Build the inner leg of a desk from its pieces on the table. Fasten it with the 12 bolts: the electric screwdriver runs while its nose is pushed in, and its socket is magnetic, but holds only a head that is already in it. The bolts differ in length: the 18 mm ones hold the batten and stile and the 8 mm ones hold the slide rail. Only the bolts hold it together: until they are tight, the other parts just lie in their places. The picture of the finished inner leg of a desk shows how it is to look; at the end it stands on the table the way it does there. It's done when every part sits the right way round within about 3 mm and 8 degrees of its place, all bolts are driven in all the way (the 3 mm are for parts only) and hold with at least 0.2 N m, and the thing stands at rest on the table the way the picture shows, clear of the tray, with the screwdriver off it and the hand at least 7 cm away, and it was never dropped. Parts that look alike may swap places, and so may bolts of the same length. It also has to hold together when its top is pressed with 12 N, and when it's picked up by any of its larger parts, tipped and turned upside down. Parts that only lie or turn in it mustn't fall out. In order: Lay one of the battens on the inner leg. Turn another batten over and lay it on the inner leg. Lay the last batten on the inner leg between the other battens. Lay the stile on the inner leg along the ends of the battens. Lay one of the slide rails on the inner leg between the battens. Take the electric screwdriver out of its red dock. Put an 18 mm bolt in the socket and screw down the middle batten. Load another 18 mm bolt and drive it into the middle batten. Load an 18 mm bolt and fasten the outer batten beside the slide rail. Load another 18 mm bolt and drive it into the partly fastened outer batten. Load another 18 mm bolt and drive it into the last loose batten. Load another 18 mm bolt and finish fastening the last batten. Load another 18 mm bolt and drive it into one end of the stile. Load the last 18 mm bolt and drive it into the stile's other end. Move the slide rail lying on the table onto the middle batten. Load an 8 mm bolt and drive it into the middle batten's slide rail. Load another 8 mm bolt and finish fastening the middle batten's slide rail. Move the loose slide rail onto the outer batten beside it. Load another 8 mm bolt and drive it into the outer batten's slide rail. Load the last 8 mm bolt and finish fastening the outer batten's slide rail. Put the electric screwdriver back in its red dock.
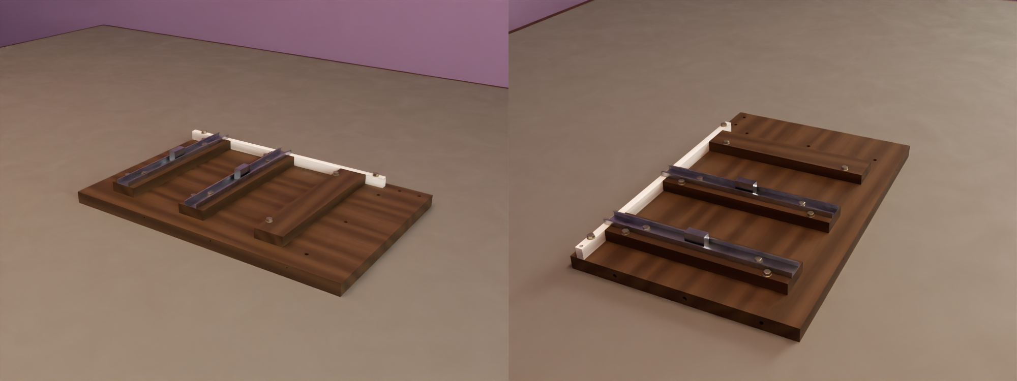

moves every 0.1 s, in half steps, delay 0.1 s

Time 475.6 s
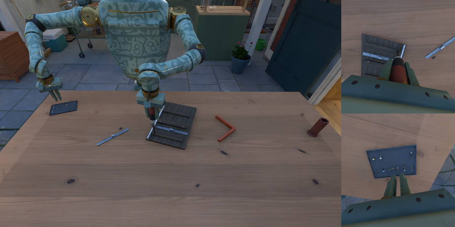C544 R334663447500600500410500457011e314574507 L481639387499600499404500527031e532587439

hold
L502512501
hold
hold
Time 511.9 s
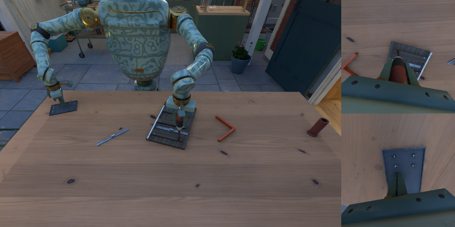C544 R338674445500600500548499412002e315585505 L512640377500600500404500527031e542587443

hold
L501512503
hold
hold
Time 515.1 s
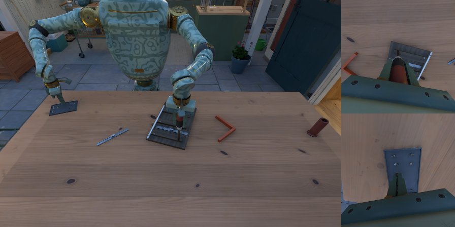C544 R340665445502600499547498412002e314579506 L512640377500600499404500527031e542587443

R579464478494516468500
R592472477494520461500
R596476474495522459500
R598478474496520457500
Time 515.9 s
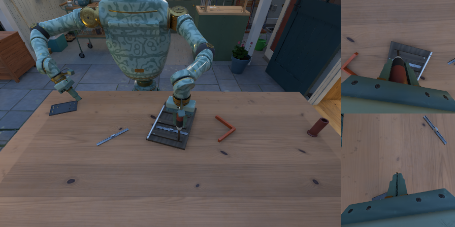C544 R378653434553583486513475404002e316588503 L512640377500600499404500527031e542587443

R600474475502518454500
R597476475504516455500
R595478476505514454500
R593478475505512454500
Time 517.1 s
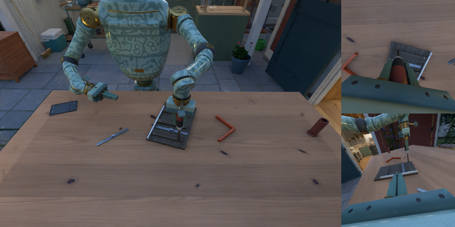C544 R435637420596512473473499404002e345629496 L512640377500600499404500527031e542587443

R504498500502500497500
R500500500501500498500
hold
hold
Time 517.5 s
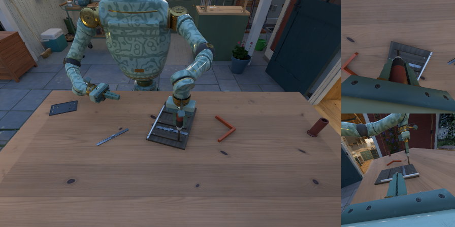C544 R436637419596509473473500404002e346630497 L512640377500600500404500527031e542587443

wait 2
L501506503
L501502503
L501500503
L501498503
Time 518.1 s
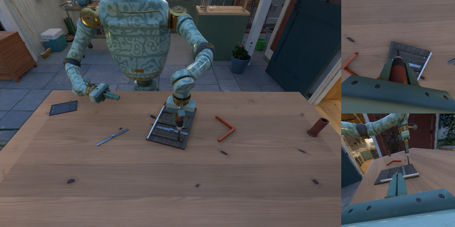C544 R436637419596509473473500404002e346630497 L512639377500600499404500527031e543587443

L501502503
L501508503
L501512503
L501514503
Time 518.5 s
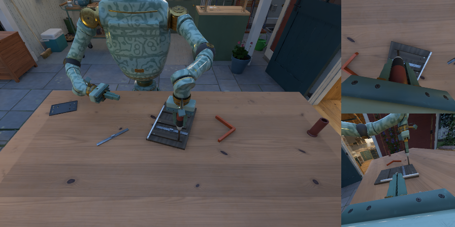C544 R436637419596509473473500404002e346630497 L512640377500600499404500527031e543587443

hold
hold
L501510503
hold
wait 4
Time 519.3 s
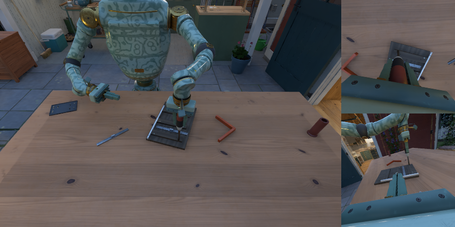C544 R436637419596509473473500404002e346630497 L512640377500600499404500527031e543587443

hold
L501512503
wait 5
L501510503
L501504503
L502496501
L502496501502498501500
L501500503500494500500
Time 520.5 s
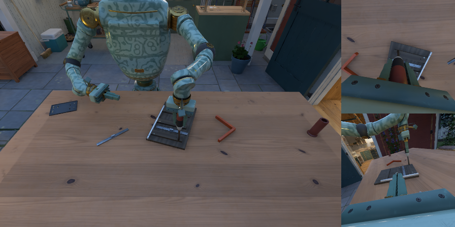C544 R436637419596509473473500404002e346630497 L512639377499600500404500527031e543587443

L501498503500494500500
L501494503
L501492503502498501500
L499490502
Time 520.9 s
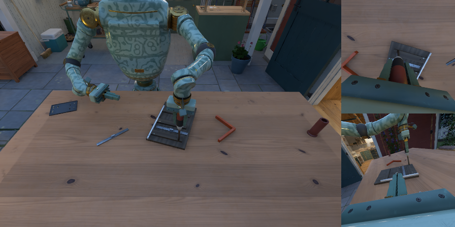C544 R436637419596509473473500404002e346630497 L512639377499600499403499524031e543587443

L499490502500498500500
hold
hold
hold
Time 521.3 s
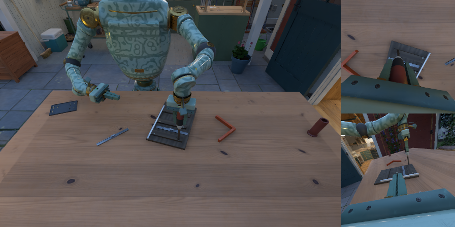C544 R436637419596509473473500404002e346630497 L512638377499600500403499522031e543586443

hold
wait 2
L499488502
L498462503
L485444509
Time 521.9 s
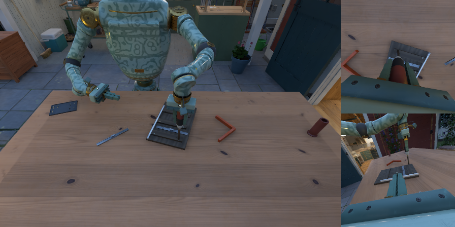C544 R436637419596509473473500404002e346630497 L512635378499600500403499523031e544585443

L455442524
L433450536
L426456539502502501500
L425458541502504501500
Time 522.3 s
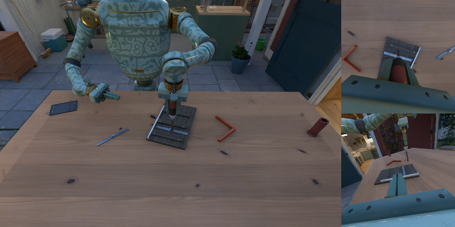C544 R436637419596509473473500404002e346630497 L500624384499600499403499523031e543580442

L420458542
L417456543
L419458544
L422460543500502500500
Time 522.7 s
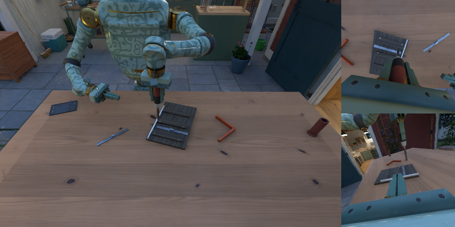C544 R436637419596509473473500404002e346630497 L483615393499600499403500524031e538573439

L424458543
L424458543502502501500
L421458545502502501500
L418458546
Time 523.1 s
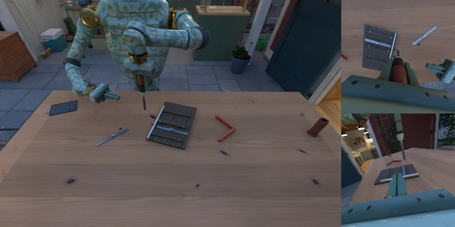C544 R436637419596509473473500404002e346630497 L467607402499600500403499526031e529566437

L421460545500502500500
L423464544
L421468545
L422476546500502500500
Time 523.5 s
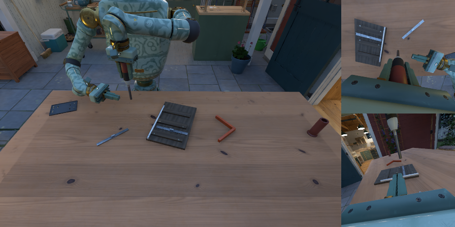C544 R436637419596509473473500404002e346630497 L449599412500600500404500527031e517558435

L430492541
L446500530
L474502515
L495498504
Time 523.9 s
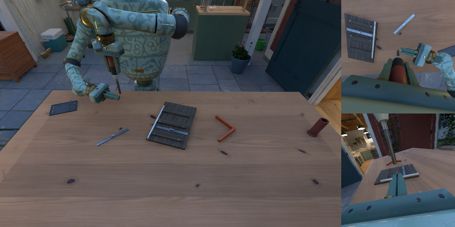C544 R436637419596509473473500404002e346630497 L438599418500600500404500527031e507556436

hold
hold
L499498502
hold
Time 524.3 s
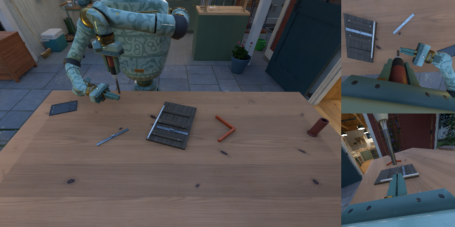C544 R436637419596509473473500404002e346630497 L438599418500600500404500527031e508556436

hold
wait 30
L496500502
L491504504
L487508506
